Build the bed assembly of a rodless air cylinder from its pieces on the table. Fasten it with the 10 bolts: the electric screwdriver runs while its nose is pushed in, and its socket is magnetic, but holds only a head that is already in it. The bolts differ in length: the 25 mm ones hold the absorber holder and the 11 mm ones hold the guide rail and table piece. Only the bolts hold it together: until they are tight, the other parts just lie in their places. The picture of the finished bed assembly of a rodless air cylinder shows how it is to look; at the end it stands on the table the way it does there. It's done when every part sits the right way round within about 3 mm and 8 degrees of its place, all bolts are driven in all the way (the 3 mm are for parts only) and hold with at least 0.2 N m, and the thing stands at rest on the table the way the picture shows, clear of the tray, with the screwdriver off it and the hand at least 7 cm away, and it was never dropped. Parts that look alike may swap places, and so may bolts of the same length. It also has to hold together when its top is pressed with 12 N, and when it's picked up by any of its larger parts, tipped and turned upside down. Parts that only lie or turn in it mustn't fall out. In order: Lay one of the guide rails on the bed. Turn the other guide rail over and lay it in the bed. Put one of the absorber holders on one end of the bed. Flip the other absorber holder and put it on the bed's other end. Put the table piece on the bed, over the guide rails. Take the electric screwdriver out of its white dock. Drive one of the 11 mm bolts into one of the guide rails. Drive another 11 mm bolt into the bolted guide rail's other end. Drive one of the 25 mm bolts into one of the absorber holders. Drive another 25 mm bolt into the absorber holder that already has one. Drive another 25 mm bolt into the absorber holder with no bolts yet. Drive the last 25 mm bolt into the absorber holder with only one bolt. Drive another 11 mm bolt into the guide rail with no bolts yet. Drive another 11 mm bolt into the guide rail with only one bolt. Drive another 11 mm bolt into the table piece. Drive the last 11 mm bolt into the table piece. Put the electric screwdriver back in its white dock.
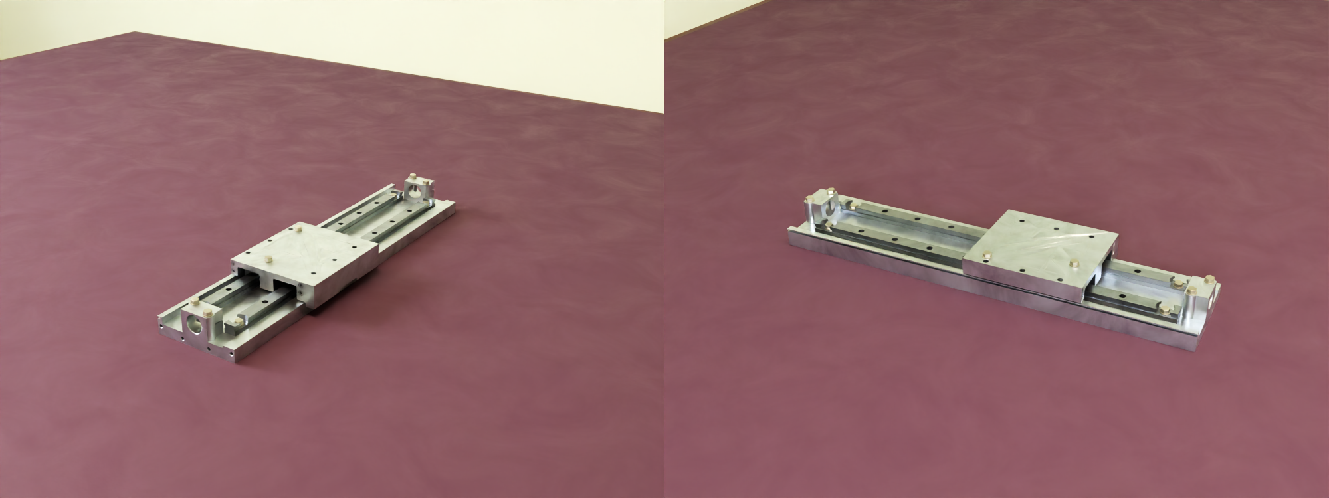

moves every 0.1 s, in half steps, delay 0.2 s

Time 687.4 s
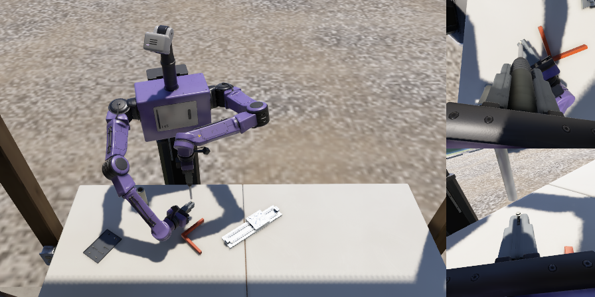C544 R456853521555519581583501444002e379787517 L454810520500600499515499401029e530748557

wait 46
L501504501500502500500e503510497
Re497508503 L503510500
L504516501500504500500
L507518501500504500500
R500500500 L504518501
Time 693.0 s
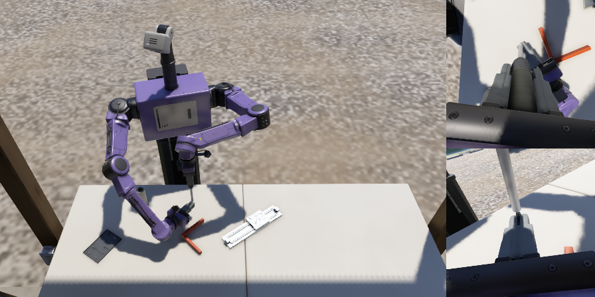C544 R456853521555519581583501444002e379788518 L455814520500600499513499401029e531752556

L499502501
L500502503
L500502503500504500500
L500502500500508500500
L500500500500512500500
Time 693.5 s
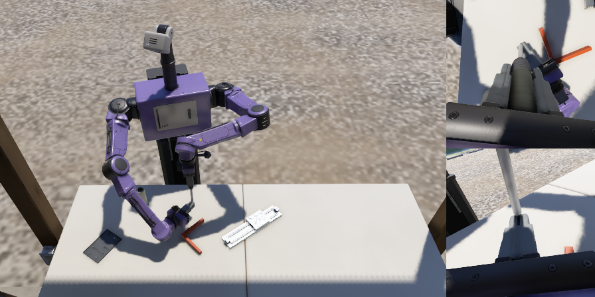C544 R456854521555519581583501444002e379788518 L455815520500600499512499401029e531752556

R500498500 L500498500500512500500
hold
hold
hold
hold
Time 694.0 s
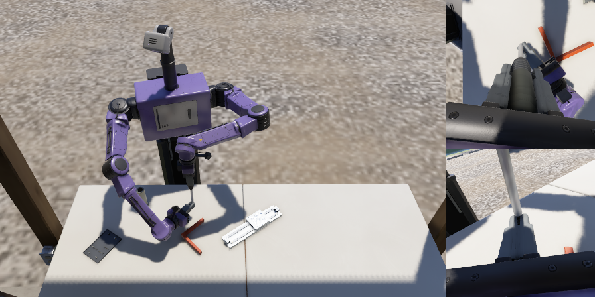C544 R456853521555519581583501444002e379788518 L455815520500600499506499400029e531753556

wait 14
R500500500500500500514
R500500500500500500507
hold
hold
R494500494
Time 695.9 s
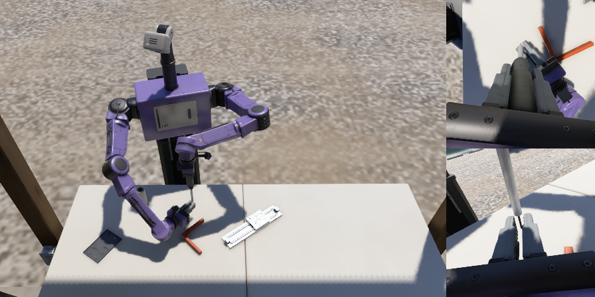C544 R456853520555519581583501444008e379788518 L455815520500600499506499400029e531753556

R484496479
R465496462493498499500 L508494500
R442496448480496494500 L524488501e518502513
R419500445463494492500 L554484500
R402504448446490486500 L589488501
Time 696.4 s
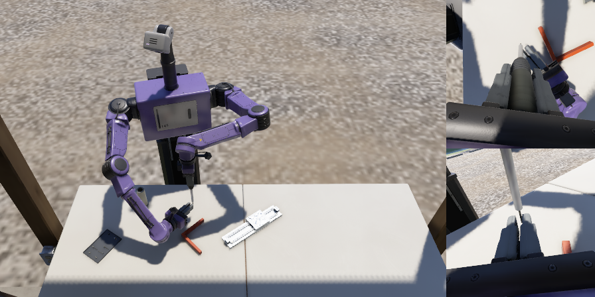C544 R451853516555521581583499444008e378788518 L457815520500600499506499400029e532753557

R390504452435484483500 L620494498e582514562
R385506454429480483500 L639500500
R384506455428474485500 L647502500
R383508454426472486500 L650504500e578524586
R383506454428468487500 L650504500
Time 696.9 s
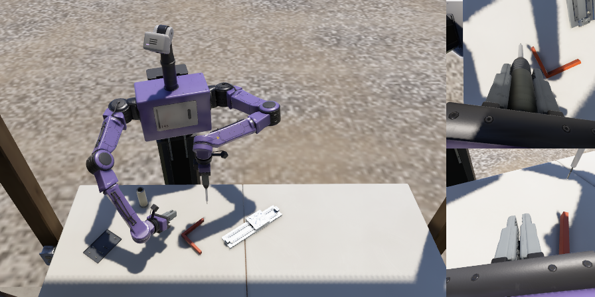C544 R430854506551549571586469460008e362774516 L479814520500600499506499400029e547755569

R380506454431464490500 L648506498
R381506452431460493500 L648504498e551522585
R381506452434458496500 L648506498
R380506451434456499500 L650504500
R380502451436454502500 L650504500
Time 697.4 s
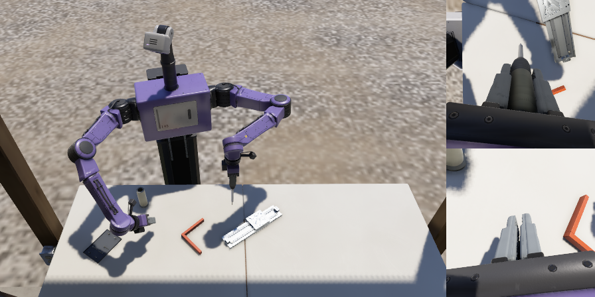C544 R406856496540576551588452502008e346763520 L508815519500600499506499400029e560760586

R378502449438452506500e431472544 L648502498
R380502451439450507500 L650502497
R380502448442448510500 L646508498
R380500448443446514500 L637518498
R378502446446446517500 L615528498e507520524
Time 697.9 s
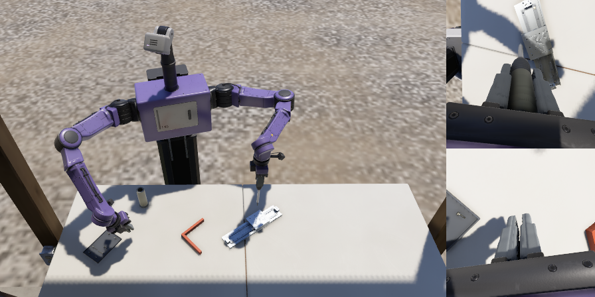C544 R382857486525594524580466549008e332757529 L538816519500600499506499400029e564762598

R375504446449448520500 L588532500
R380516448458456520500 L557528500
R385534451469468517500
R401546461482480510500
R422546468492490506500
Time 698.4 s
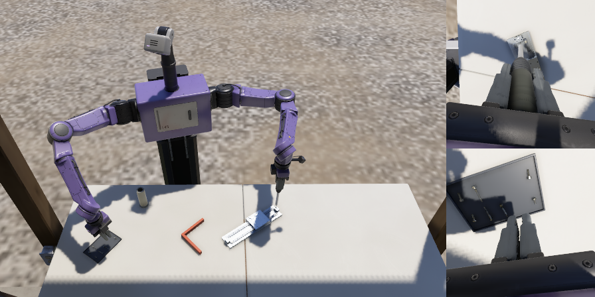C544 R358859475510599498560496580008e322757538 L556822519500600499506499400029e565766602

R448534479
R472520489
hold
R497502500
hold
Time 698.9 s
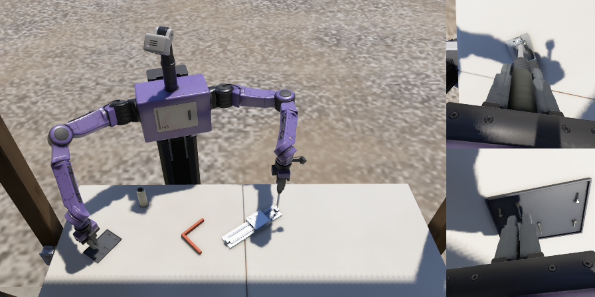C544 R347865470508600495556500583008e322761537 L556822518500600499506499400029e565766602

hold
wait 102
L503504500
L503508500
L503512500
L500512500
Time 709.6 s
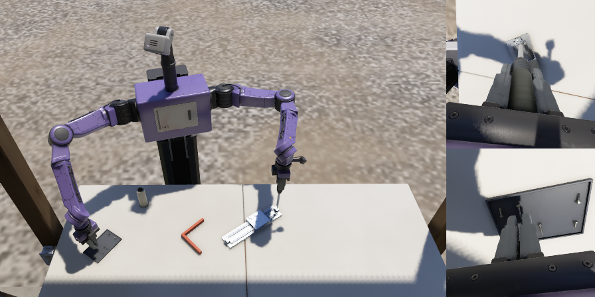C544 R347866470508600494556500583008e322761537 L556822518500600499506499400029e565766602

L500510500
L499508501
hold
L501504501
L501502501
